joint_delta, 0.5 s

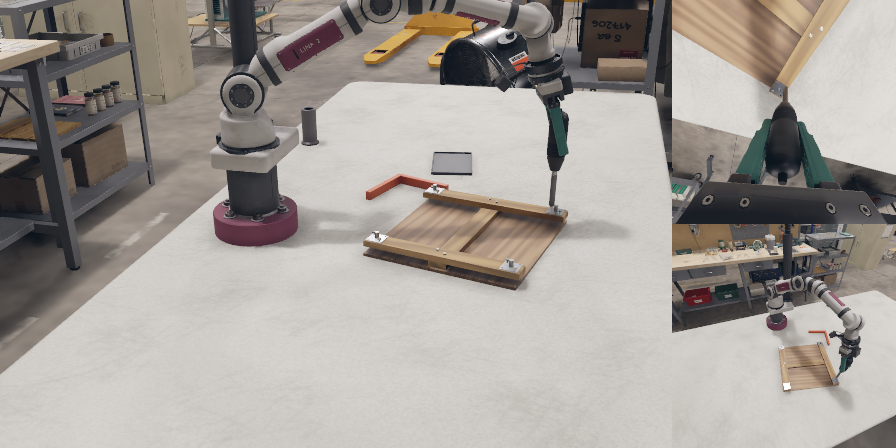R joints -17 53 52 -20 69 -17, 576 170 924, 26 7 -96, -26 97 0, 36. Camera 624 -1317 1419, -30 86 -41, 95 31 -4

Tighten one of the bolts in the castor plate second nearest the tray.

R501495507504494500490
